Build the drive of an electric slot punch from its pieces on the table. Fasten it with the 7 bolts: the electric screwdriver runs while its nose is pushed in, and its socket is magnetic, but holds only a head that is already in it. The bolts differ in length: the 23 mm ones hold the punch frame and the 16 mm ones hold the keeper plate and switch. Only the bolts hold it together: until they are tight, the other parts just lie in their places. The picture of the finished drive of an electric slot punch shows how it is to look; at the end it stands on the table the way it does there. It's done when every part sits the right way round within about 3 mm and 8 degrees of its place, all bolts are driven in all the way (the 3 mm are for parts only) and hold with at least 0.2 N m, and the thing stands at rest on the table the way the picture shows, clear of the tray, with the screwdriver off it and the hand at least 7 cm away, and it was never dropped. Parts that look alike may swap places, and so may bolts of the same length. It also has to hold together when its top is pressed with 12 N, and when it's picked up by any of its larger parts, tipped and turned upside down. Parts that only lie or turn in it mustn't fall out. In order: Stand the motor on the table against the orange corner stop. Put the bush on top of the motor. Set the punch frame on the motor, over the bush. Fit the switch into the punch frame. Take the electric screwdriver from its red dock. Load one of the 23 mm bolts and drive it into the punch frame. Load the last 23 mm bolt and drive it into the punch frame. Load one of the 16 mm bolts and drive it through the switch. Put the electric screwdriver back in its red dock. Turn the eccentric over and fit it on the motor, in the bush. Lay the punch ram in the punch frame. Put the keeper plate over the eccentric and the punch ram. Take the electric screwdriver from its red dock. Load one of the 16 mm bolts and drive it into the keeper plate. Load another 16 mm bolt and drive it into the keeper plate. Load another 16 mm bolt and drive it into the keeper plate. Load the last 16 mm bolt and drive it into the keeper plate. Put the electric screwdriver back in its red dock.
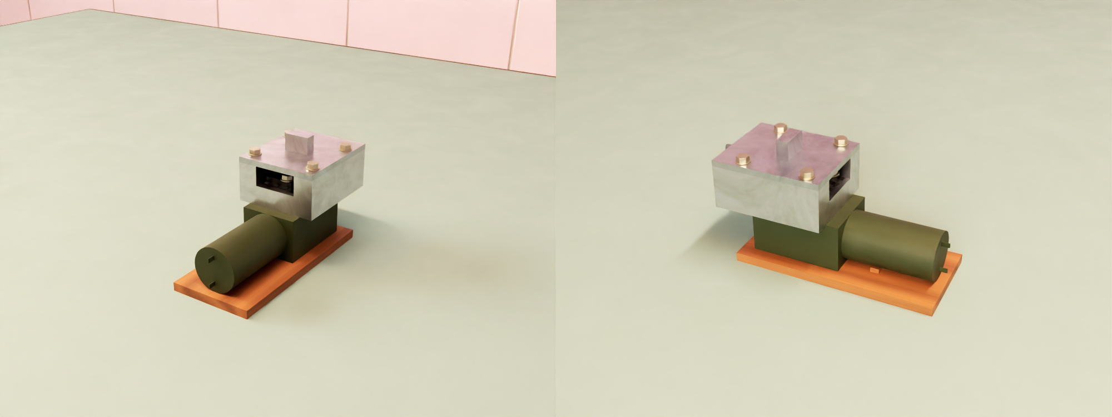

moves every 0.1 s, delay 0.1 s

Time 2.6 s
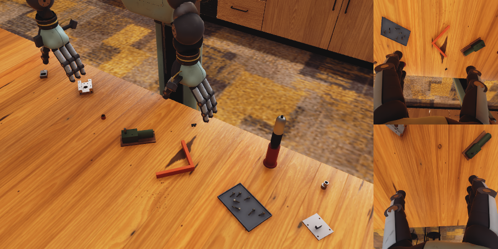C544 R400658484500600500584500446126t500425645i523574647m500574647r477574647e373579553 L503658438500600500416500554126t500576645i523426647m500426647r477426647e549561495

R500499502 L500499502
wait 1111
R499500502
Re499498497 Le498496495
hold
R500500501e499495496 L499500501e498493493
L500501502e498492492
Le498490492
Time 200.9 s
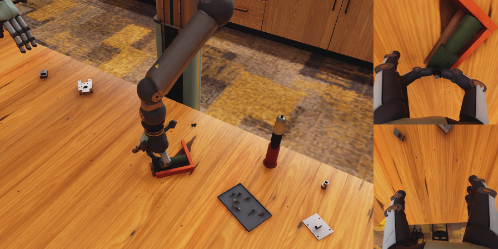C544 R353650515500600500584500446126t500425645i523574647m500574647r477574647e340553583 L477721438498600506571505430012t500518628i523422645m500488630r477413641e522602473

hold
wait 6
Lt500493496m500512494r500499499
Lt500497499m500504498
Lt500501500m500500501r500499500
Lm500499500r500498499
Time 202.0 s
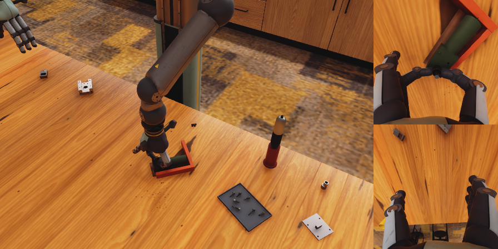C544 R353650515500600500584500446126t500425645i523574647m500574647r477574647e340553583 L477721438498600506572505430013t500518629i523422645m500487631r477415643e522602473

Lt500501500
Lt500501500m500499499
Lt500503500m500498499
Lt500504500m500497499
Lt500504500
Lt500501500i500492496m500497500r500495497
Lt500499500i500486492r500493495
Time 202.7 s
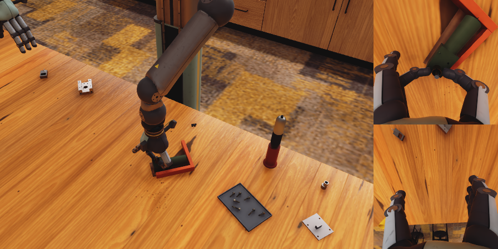C544 R353651515500600500584500446126t500425645i523574647m500574647r477574647e340553583 L477721438498600506572505430022t500522629i523421645m500483630r477412641e522602473

L501497501i500483489m500498501r500489491
L501496501i500484489
L500493500i500489492r500493495
L500490501i500493495
L500486501i500495496
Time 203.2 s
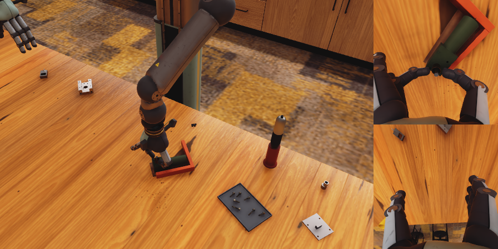C544 R353650515500600500584500446126t500425645i523574647m500574647r477574647e340553583 L477718438498600506572505430022t500521629i523401632m500481631r477404635e523600472

L501484502r500495496
L501487502r500495495
L501491501
hold
L500498501r500496496
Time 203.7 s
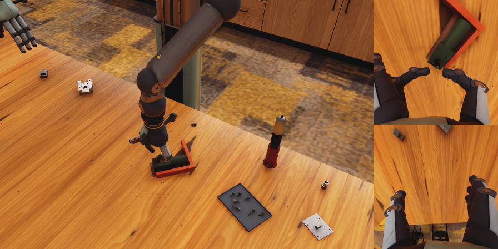C544 R353650515500600500584500446126t500425645i523574647m500574647r477574647e340553583 L477713438498600506571505430022t500521629i523398629m500481631r477401633e526597472

Lr500496496
Lr500496496
hold
hold
hold
Lr500496496
hold
hold
hold
Lr500494494
hold
Lr500496496
Lr500496496
hold
Lr500496496
hold
hold
hold
Lr500496496
hold
hold
hold
Lr500494494
hold
hold
Lr500496496
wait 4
Lr500496496
hold
hold
hold
Lr500496496
hold
hold
hold
Lr500496496
hold
hold
hold
Lr500496496
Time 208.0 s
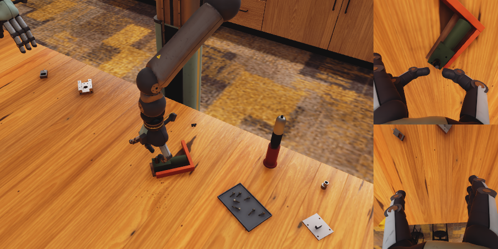C544 R353650515500600500584500446126t500425645i523574647m500574647r477574647e340553583 L477713438498600506572505430022t500521629i523398629m500481631r477403634e526597472

hold
hold
hold
hold
Lr500496496
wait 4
Lr500496497
hold
hold
Lr500496496
Lr500496497
hold
hold
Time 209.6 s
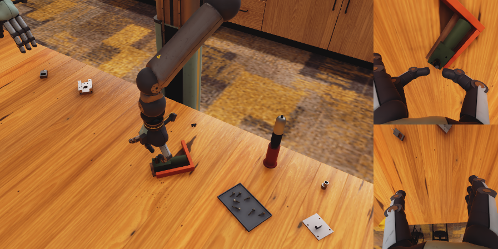C544 R353650515500600500584500446126t500425645i523574647m500574647r477574647e340553583 L477713438498600506572505430022t500521629i523398629m500481631r477399631e526597472

hold
hold
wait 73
R502501503500499500500t500502501i500499500m500499500r500499500
R504504505500498500500t500506502i500497501m500497501r500497501
R507511508500496500500t500513504i500493502m500493502r500493502
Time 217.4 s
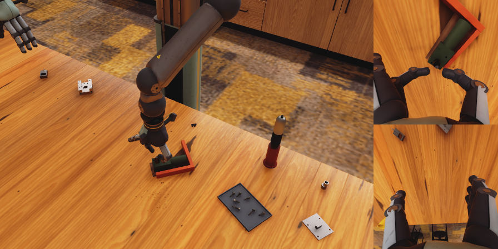C544 R354651515500600500585500447126t500426646i523573647m500573647r477573647e340553583 L477713438498600506572505430022t500521629i523398629m500481631r477397629e526597472

R511517511500493500500t500522506i500489504m500489504r500489504
R515524515500490500500t500520505i500490503m500490503r500490503
R519530518499488500500t500520503i500490502m500490502r500490502
R522534520499487500500t500509501i500496501m500496501r500496501
R523535520500486500500t500510499i500495500m500495500r500495500e499516496
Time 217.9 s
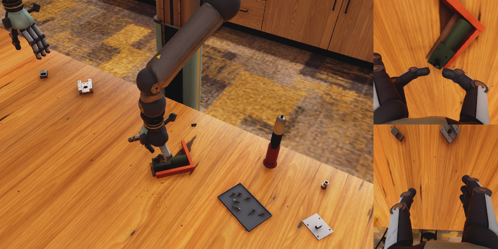C544 R362666523500600500593500464092t500450651i523560650m500560650r477560650e338561585 L477713438498600506572505430022t500521629i523398629m500481631r477397629e526597472

R524536520500486500500t500503498i500498499m500498499r500498499
R525535519500486500500t500508498i500494499m500494499r500494499
R525535520500486500500t500503498i500496499m500496499r500496499
R524534520500486500500t500509497i500492499m500492499r500492499
R523534521499486499500t500504497i500494499m500494499r500494499
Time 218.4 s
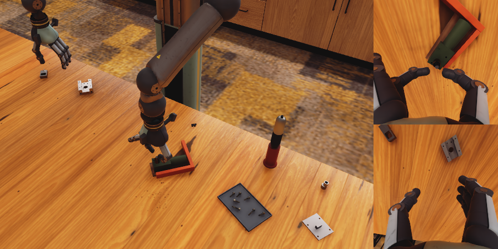C544 R375685533500600501600500490077t500458649i523553650m500553650r477553650e338571581 L477713438498600506572505430022t500521629i523398629m500481631r477397629e525597472

R523534521499486499500t500510496i500492498m500492498r500492498e502530498
R523533521500486500500t500505497i500494498m500494498r500494498
R522533520500486500500t500511496i500490498m500490498r500490498
R521533518500487500500t500490499i500498499m500498499r500498499e506529497
R518532516499489500500t500487499i500501499m500501499r500501499e506533502
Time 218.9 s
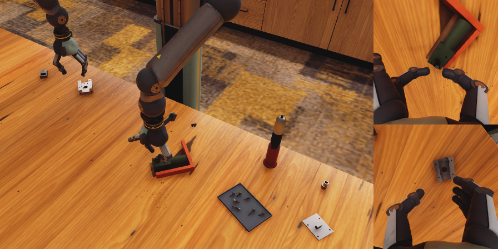C544 R387704544500600501599500516056t500468645i523541647m500541647r477541647e341586579 L477713438498600506572505430022t500521629i523398629m500481631r477397629e526597471

R514528513499491500500t500486500
R510523511500493500500
R505515507500496500500
R503509504
R501504501
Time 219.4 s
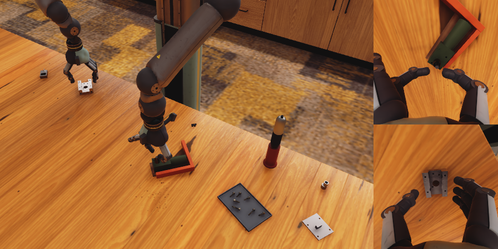C544 R392715548500600500596500527072t500454645i523544646m500544646r477544646e343596579 L477713438498600506572505430022t500521629i523398629m500481631r477397629e525597472

hold
hold
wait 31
R500502502
R500505502
R500509502
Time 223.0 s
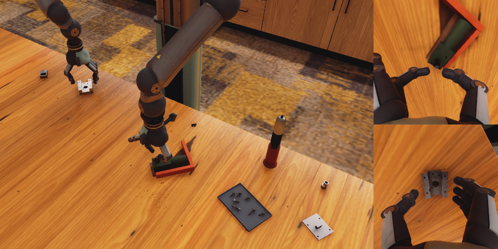C544 R392717549500600501596500527073t500454645i523544646m500544646r477544646e343597579 L477713438498600506572505430022t500521629i523398629m500481631r477397629e525597472

R500511502499500500500
R500512501
R500511501e502512505
R500508501
R499505502e500509507
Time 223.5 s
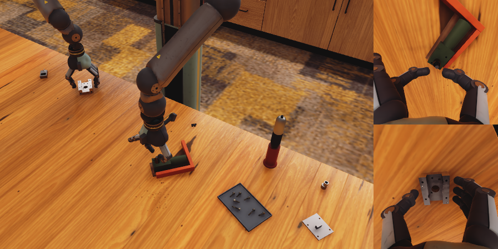C544 R392723549500600500596500527073t500454645i523544646m500544646r477544646e344602581 L477713438498600506572505430022t500521629i523398629m500481631r477397629e525597472

R500502501
hold
hold
R500499501t500503500i500497500m500497500r500497500
Rt500506500i500494500m500494500r500494500
Rt500510500i500491500m500491500r500491500
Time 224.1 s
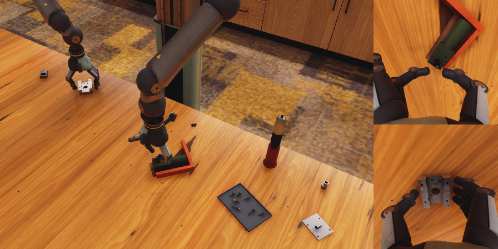C544 R392724549500600500596500527069t500456645i523542646m500542646r477542646e344603582 L477713438498600506572505430022t500521629i523398629m500481631r477397629e525597472

Rt500512500i500489500m500489500r500489500
Rt500502500i500499500m500499500r500499500
Rt500509499i500495500m500495500r500495500
Rt500517497i500491499m500491499r500491499
Rt500526493i500486498m500486498r500486498
hold
Rt500526492i500485497m500485497r500485497
Rt500525493
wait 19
L500498501
R500498501 L500495501
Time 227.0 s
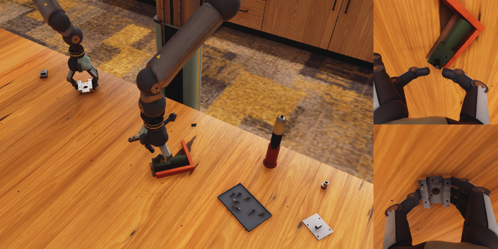C544 R392724549500600500596500527052t500465645i523535646m500535647r477535646e344603582 L477713438498600506572505430022t500521629i523398629m500481631r477397629e525597472

R501497501 L501492501
R501494501 L501489501
R500491501 L501487501
R500487502 L500486501
R500486502 L500488501
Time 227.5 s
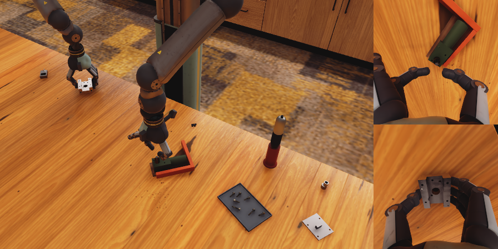C544 R392721549500600500596500527052t500465645i523535647m500535647r477535647e343601583 L477708438498600506572505430022t500521629i523398629m500481631r477397629e528594471

R500486501 L500491500
R500489500 L500495501
R501492500
R501494501
hold
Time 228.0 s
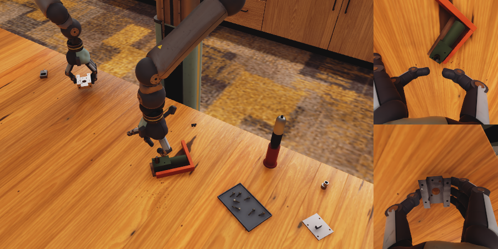C544 R392716549500600500596500527052t500465645i523535647m500535647r477535647e342599583 L477705438498600506572505430022t500521629i523398629m500481631r477397629e528593471

hold
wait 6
B500502500
B502508500
B505518500
B507528500
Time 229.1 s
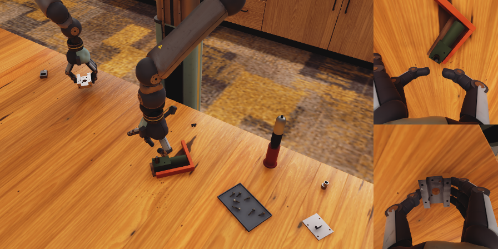C544 R393715548501600499596500527052t500465645i523535647m500534647r477535647e345599580 L478705437499600505572505430022t500521629i523398629m500481631r477397629e531593468

B509537500
B512545500
B514553499
B514558499
B515561500
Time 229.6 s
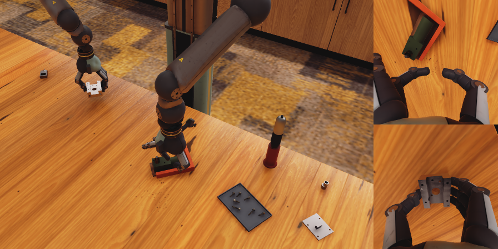C544 R410715529501600500596500527052t500465645i523535647m500534647r477535647e363599561 L495705418499600506571505430022t500521629i523398629m500481631r477397629e549593448

B516563500
B516564500
B515563500
B515562499
R500499501 B515557499
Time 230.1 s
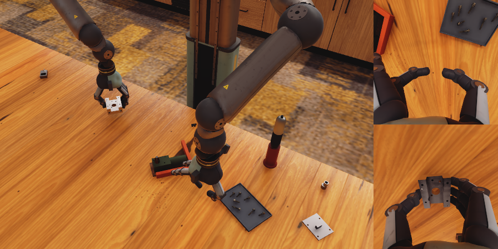C544 R435715503500600500596500527052t500465645i523535647m500535647r477535647e387599535 L520705392498600506571505430022t500521629i523398629m500481631r477397629e573593422

B513552500
B511546500
B509538500
B508529500
B505519500
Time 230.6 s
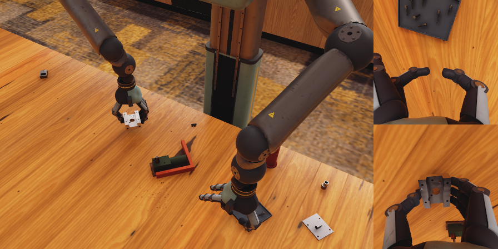C544 R453715484500600500596500527052t500465645i523535647m500535647r477535647e404599518 L537705372498600506571505430022t500521629i523398629m500481631r477397629e590593405

B503510500
hold
hold
hold
hold
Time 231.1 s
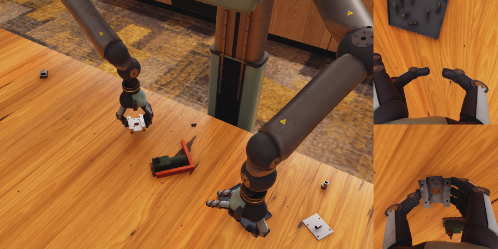C544 R455715482500600500596500527052t500465645i523535647m500534647r477535647e405599516 L539705370498600506571505430022t500521629i523398629m500481631r477397629e591593403

hold
hold
hold
hold
hold
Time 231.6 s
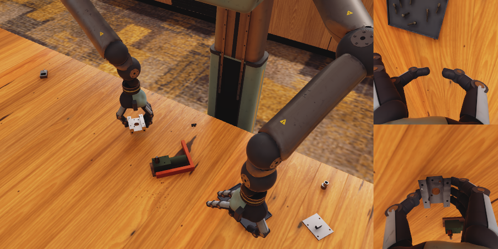C544 R455715481500600500596500527052t500465645i523535647m500535647r477535647e405599516 L540705370498600506571505430022t500521629i523398629m500481631r477397629e591593403

hold
hold
hold
hold
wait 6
R501498499500502500500
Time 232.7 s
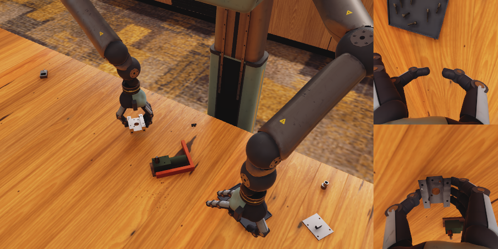C544 R455715481500600500596500527052t500465645i523535647m500534647r477535647e405599516 L540705370498600506571505430022t500521629i523398629m500481631r477397629e591593403

R502497497500504500500
R503496493500508500500
R503495489500513500500
R505493484500518500500
R508492479500522500500
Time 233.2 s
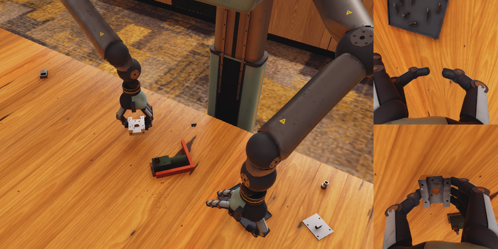C544 R457713476500600500600500507052t500465645i523535647m500534647r477535647e407600513 L540705370498600506571505430022t500521629i523398629m500481631r477397629e591593403

R509491476500525500500
R509489475500526500500
R509489474500526500500
R509490476500526500500e512501481
R509490476500527500500
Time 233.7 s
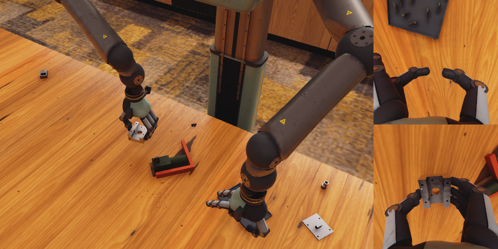C544 R462709462500600500591500459052t500465645i523535647m500534647r477535647e413601504 L540705370498600506571505430022t500521629i523398629m500481631r477397629e592593403

R509490475500526500500
R509490474500526501500
R508491474500526501500
R509491475500526500500
R509491476499526500500
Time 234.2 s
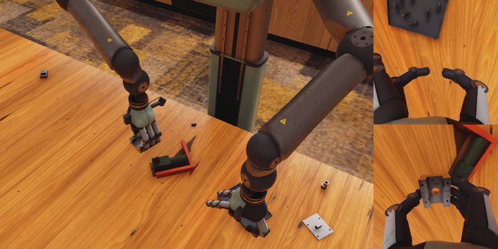C544 R467704447500600501560501420052t500465645i523535647m500534647r477535647e421603495 L540705370498600506571505430022t500521629i523398629m500481631r477397629e592593403

R508493478499524500500
R507497481500521500500e515498485
R505501487500516500500e513495486
R503503491499510500500
R501504496499506500500e506499494
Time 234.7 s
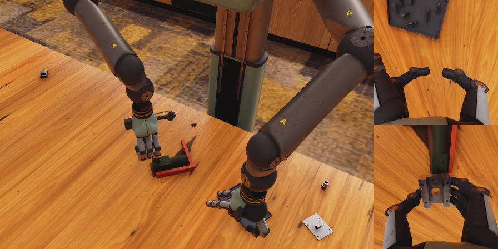C544 R470704437500600501529501404052t500465645i523535647m500534647r477535647e427603489 L540705370498600506571505430022t500521629i523398629m500481631r477397629e592593403

R500503499
R500501501
R500500502
hold
hold
hold
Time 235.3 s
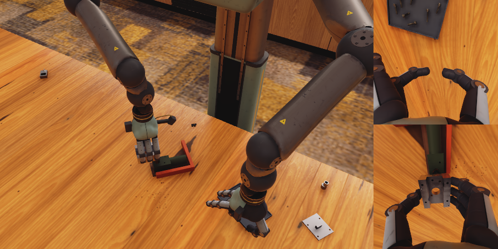C544 R470705437500600500527500404052t500465645i523535647m500534647r477535647e428603488 L540705370498600506571505430022t500521629i523398629m500481631r477397629e592593403

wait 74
R502499502
R504500502
R508500503
R510500504
R512501504
R511501503499500500500
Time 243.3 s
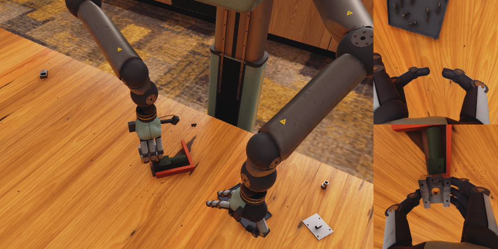C544 R474706438500600500527500404052t500465645i523535647m500534647r477535647e430604488 L540705370498600506571505430022t500521629i523398629m500481631r477397629e592593403

R508502503
R505504502
R503505502
R501506501
R500505501
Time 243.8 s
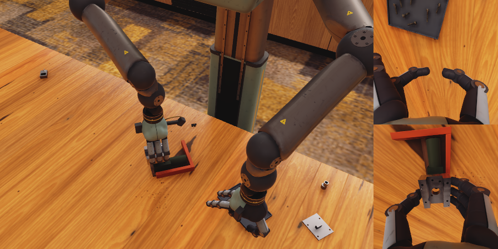C544 R477709438500600500527500404052t500465645i523535647m500534647r477535647e432607487 L540705370498600506571505430022t500521629i523398629m500481631r477397629e591593403

R500502501
R500500501
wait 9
R500499502
hold
R500500502499500500500
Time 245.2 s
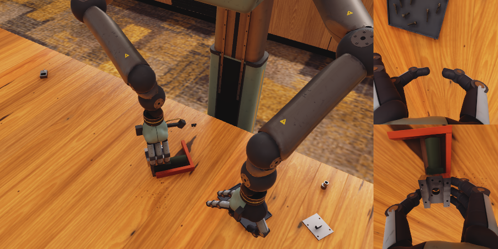C544 R478710438500600500527499404052t500465645i523535647m500534647r477535647e432607487 L540705370498600506571505430022t500521629i523398629m500481631r477397629e591593403

R500501501
hold
R500500501
R500501501
R500501501
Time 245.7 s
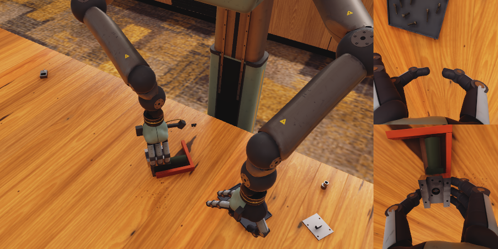C544 R478711438500600499527499404052t500465645i523535647m500534647r477535647e432608487 L540705370498600506571505430022t500521629i523398629m500481631r477397629e591593403

R500502501
R500502502
R500502502
hold
hold
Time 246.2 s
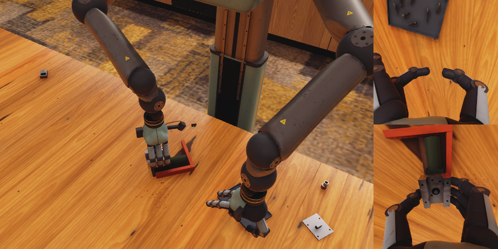C544 R478713438500600499527499404052t500465645i523535647m500534647r477535647e433609488 L540705370498600506571505430022t500521629i523398629m500481631r477397629e591593403

R499499501
hold
hold
hold
hold
hold
hold
hold
hold
hold
hold
hold
hold
hold
Rt500524494
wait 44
Rt500525494
hold
hold
hold
hold
hold
hold
hold
hold
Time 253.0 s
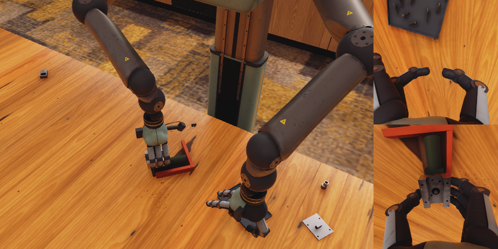C544 R477713438500600499527499404052t500465645i523534646m500534647r477534646e433609488 L540705370498600506571505430022t500521629i523398629m500481631r477397629e591593403

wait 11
R501498502
R501499502501500501500
hold
R500500501500500500500
R499501501
hold
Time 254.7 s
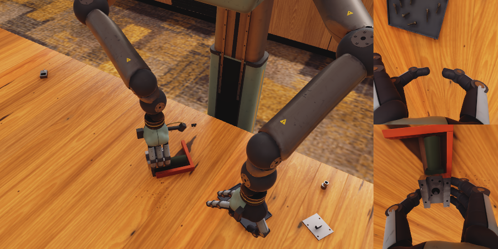C544 R478714438500600500527500404052t500465645i523534646m500534647r477534646e434609487 L540705370498600506571505430022t500521629i523398629m500481631r477397629e591593403

hold
R500499501
hold
hold
R501499501
hold
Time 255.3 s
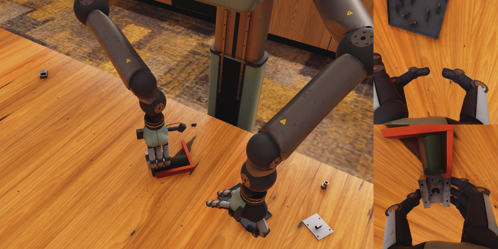C544 R478714438500600500527500404052t500465645i523534646m500534647r477534646e434609487 L540705370498600506571505430022t500521629i523398629m500481631r477397629e591593403

hold
R500499502
hold
hold
R499499502
hold
hold
R500499501
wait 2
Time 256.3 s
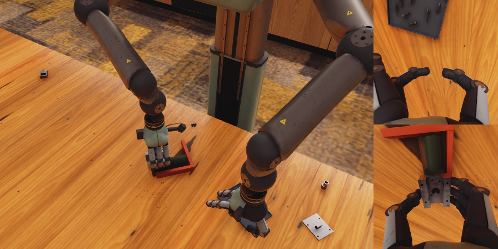C544 R478715438500600500527500404052t500465645i523534646m500534647r477534646e434609487 L540705370498600506571505430022t500521629i523398629m500481631r477397629e591593403

R500499501
hold
hold
hold
hold
hold
hold
hold
hold
hold
Rt500525493
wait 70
R500500501t500514498i500492499m500492499r500492499
Rt500501500i500499500m500499500r500499500
Rt500499500i500501500m500501500r500501500
hold
R500500502t500500499i500501500m500501500r500501500
Rt500499500i500501500m500501500r500501500
Rt500496500i500505500m500505500r500505500
Rt500493500i500507500m500507500r500507500
Ri500506500m500506500r500506500
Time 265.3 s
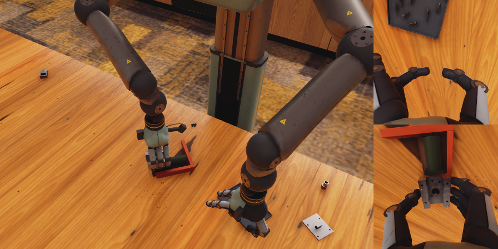C544 R478715438500600500527500404062t500459645i523539647m500539647r477539647e434610487 L540705370498600506571505430022t500521629i523398629m500481631r477397629e591593403

Rt500496500r500503500
Ri500501500
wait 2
R499497501
R499495501
R499491501
